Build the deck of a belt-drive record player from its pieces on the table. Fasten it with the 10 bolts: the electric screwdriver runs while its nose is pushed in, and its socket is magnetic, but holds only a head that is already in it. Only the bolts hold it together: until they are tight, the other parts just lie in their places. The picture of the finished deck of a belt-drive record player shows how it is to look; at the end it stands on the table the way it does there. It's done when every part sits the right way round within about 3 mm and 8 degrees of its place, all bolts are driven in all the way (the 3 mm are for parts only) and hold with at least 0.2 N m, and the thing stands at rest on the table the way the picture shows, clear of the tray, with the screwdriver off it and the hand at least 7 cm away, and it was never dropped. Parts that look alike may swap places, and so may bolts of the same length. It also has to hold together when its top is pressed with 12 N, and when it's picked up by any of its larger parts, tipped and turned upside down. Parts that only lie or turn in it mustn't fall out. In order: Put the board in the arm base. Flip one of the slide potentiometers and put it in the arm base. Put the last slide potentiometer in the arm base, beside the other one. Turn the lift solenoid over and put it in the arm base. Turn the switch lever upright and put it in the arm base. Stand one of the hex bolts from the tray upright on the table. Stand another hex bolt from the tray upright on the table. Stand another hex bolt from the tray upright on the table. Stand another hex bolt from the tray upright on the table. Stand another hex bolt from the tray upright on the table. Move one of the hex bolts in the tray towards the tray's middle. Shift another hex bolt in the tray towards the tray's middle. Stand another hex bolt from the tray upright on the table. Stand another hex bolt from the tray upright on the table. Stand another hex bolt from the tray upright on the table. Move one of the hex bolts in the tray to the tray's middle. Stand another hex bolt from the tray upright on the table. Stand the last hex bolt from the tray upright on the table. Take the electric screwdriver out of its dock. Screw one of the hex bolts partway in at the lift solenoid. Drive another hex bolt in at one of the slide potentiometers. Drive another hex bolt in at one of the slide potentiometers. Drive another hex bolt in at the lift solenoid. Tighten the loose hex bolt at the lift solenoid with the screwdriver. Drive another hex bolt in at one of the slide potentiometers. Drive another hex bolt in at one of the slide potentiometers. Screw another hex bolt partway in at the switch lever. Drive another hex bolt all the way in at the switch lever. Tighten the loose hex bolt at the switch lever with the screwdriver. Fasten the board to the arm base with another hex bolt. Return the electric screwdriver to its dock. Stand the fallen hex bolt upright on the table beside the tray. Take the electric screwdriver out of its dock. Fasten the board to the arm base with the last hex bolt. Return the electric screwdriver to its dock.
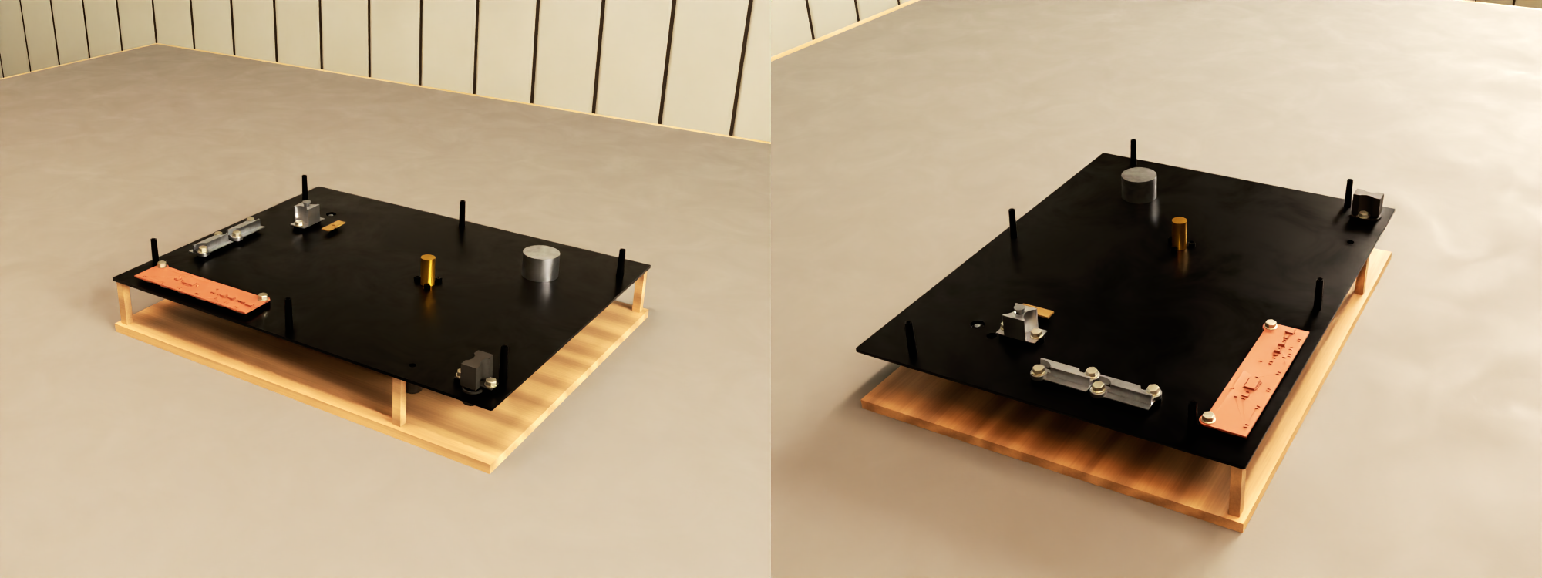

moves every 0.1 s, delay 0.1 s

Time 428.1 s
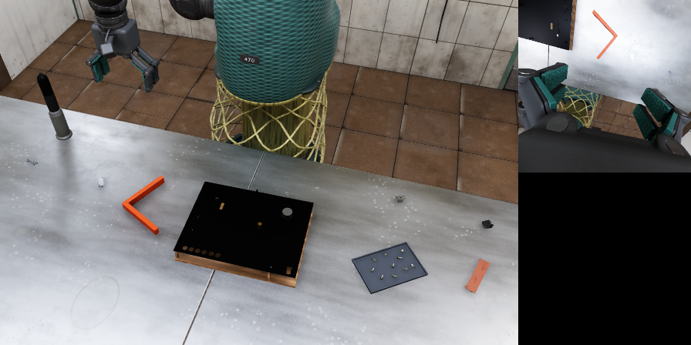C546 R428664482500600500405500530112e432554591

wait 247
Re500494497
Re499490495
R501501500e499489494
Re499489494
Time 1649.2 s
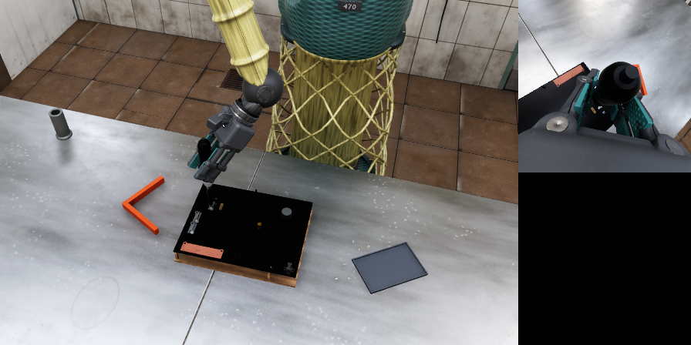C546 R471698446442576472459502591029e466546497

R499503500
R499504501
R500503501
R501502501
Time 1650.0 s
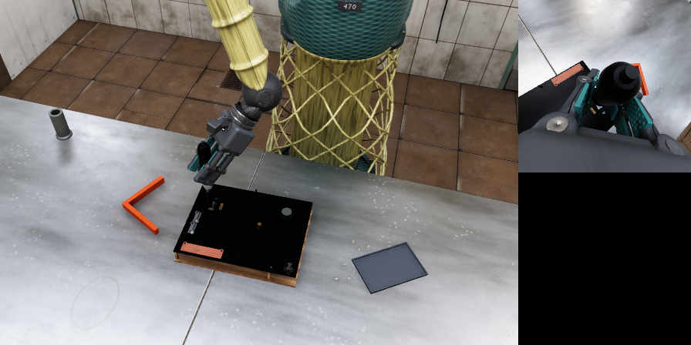C546 R471701446442576472459502591029e465548495

R501501500
R501501501
R501501501
R501501501
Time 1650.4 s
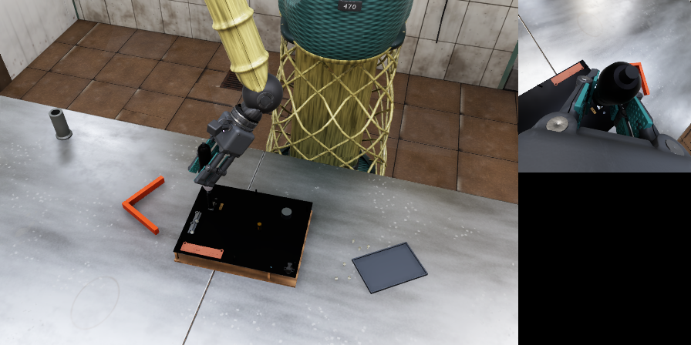C546 R471702446442576472459502591029e466549494

hold
R501500501
R501501501
hold
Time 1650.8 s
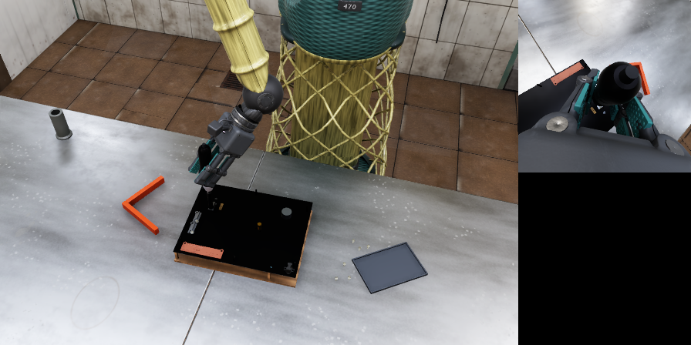C546 R471703447441576472459502591029e466549494

R501501500
R501501500
R501499500
hold
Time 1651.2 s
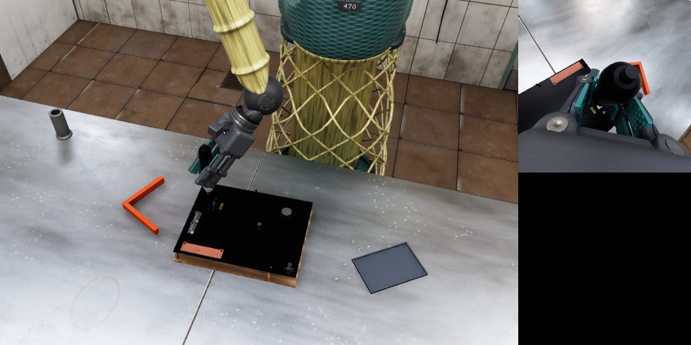C546 R471703447441576472459502591029e466550493

hold
hold
hold
hold
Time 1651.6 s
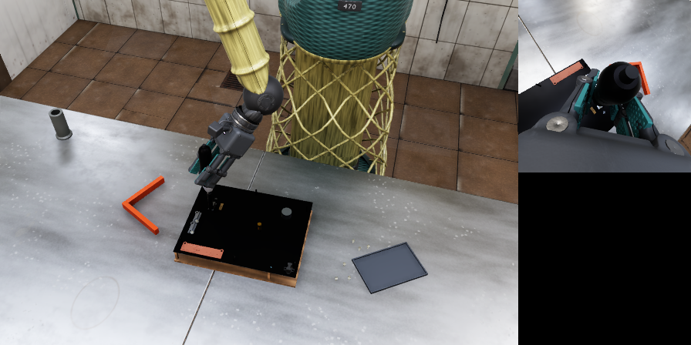C546 R471703447441576472459502591029e466550493

hold
R501500501
hold
hold
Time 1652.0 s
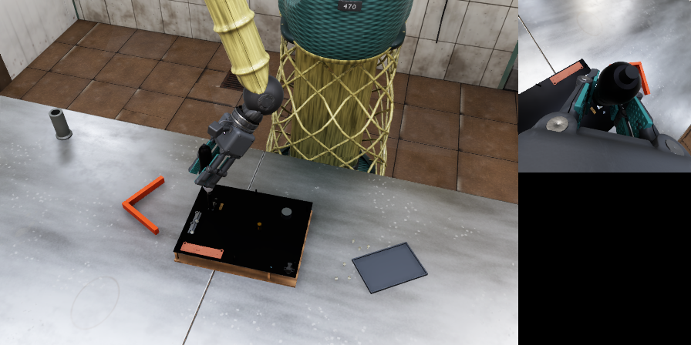C546 R471703447441576472459502591029e466550493

hold
hold
hold
hold
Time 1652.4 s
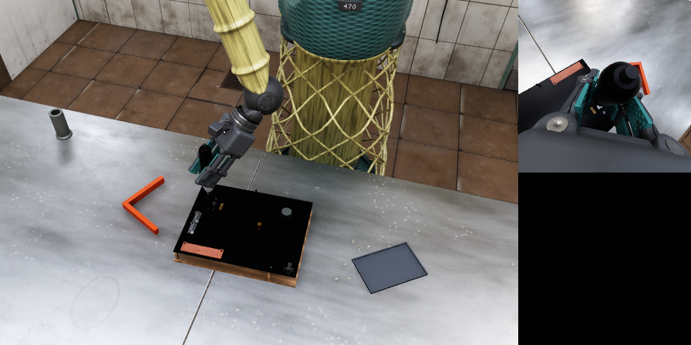C546 R471703447441576472459502591029e466550493

hold
hold
hold
R501502500
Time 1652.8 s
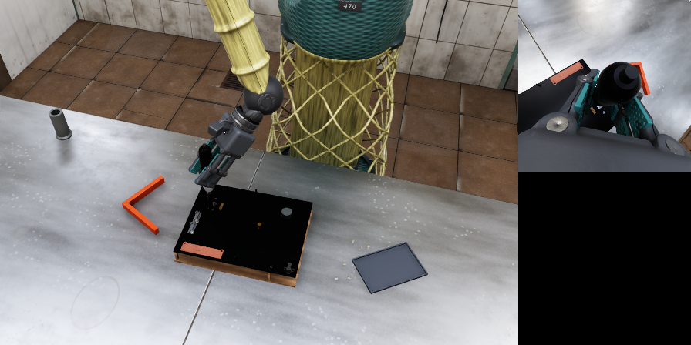C546 R471703447441576472459502591029e466550493

R501503500
R500503499
R500503499
R500503499
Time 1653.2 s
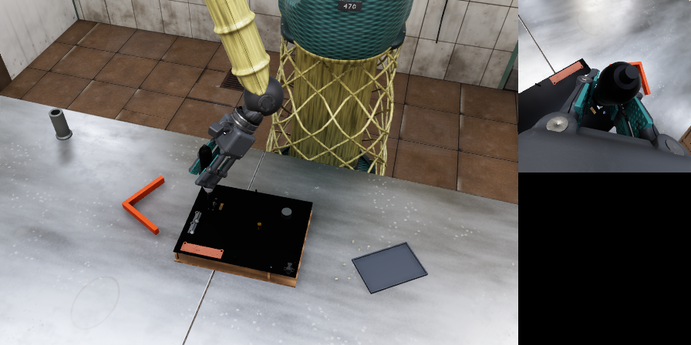C546 R471704447441576472459502591029e466550493

hold
hold
R500501500
R500501501
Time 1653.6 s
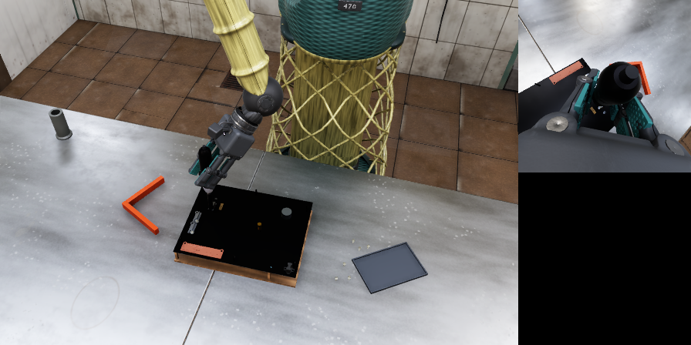C546 R471704447441576472459502591029e466550493

hold
R499502500
hold
R499501499
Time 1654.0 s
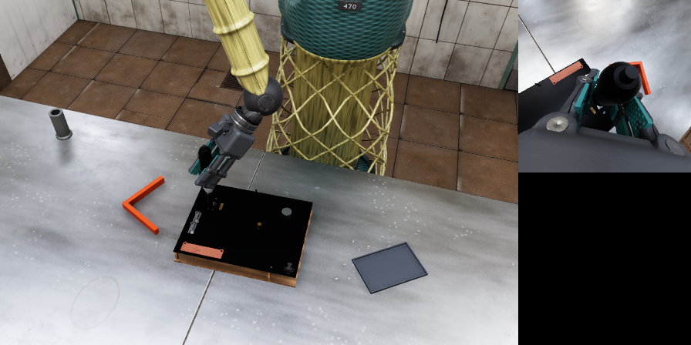C546 R471704447442576472459502591029e466550493

hold
R501501498
R501502499
R501502500
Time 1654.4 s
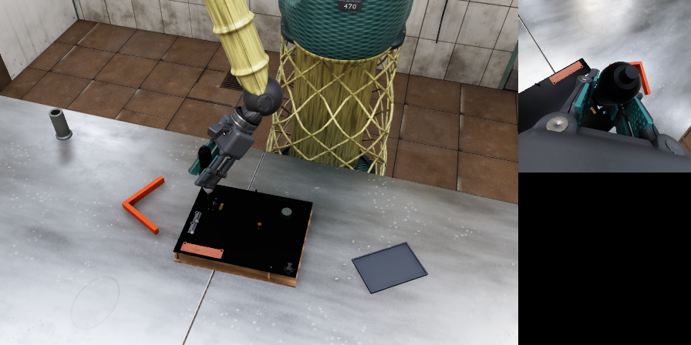C546 R471704446441576472459501591029e466550493

hold
hold
hold
hold
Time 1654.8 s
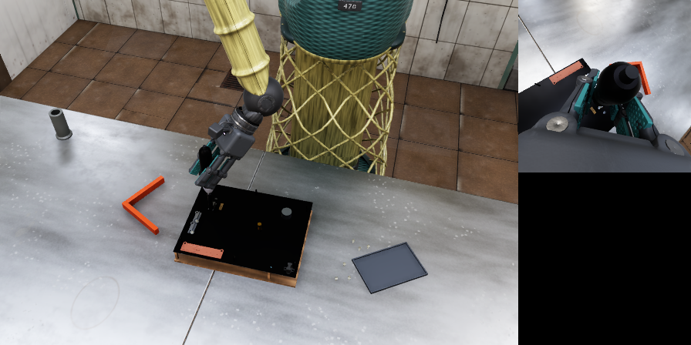C546 R471704447441576472459502591029e466550493

hold
R500501500
hold
hold
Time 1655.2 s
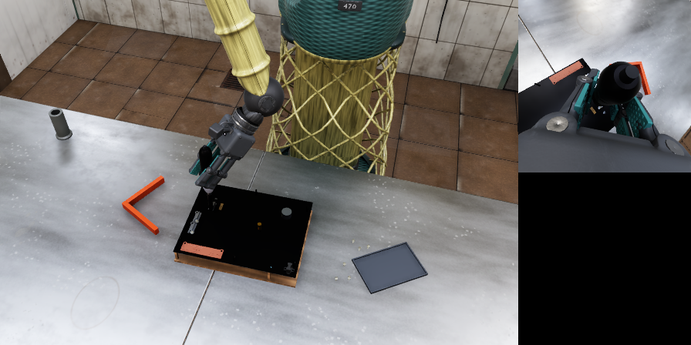C546 R471704447441576472459502591029e467550492

hold
hold
R501502500
hold
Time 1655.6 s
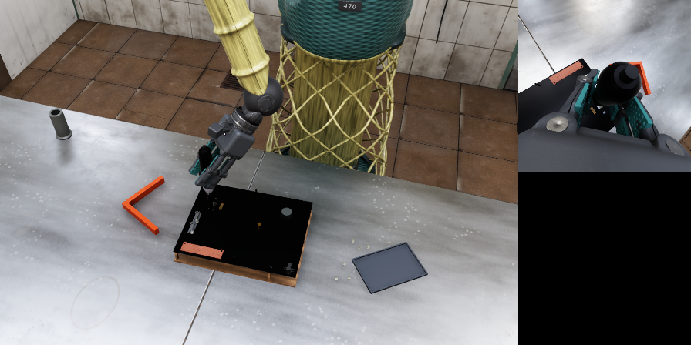C546 R471704447441576472459502591029e466550493

hold
hold
R501502500
hold
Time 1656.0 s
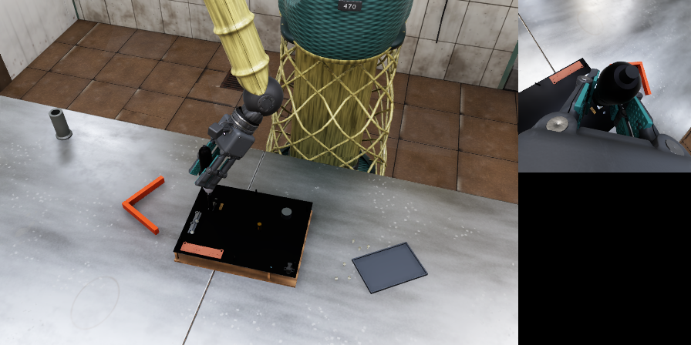C546 R471704447441576472459502591029e466550493

hold
hold
hold
Re510497498
hold
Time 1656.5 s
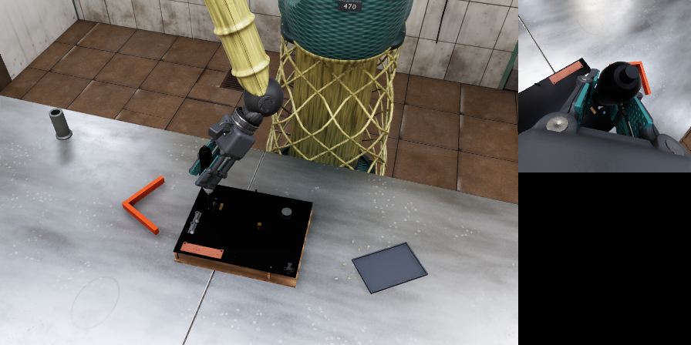C546 R471705447441576472459502591029e466551492

hold
R500501500
R500499499501500499500
R500498497503500499500
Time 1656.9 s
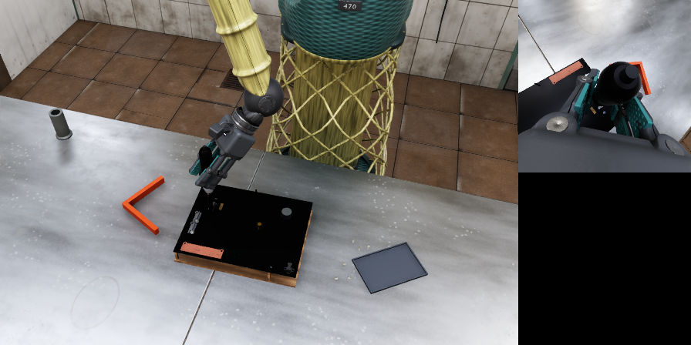C546 R471704447441576472459502591029e469549492

R501498494505500500500
R502499491508500500500
R501499490509500500500
R501500489510500499500
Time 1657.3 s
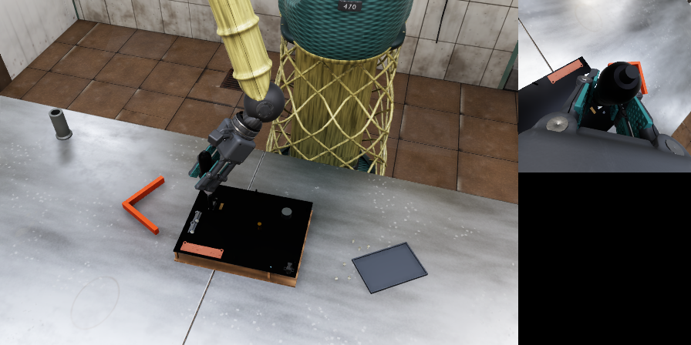C546 R471704444441578481459492591029e471549492

R501500488510500500500
R501500487510500500500
R501500488509499500500
R501500490508499500500
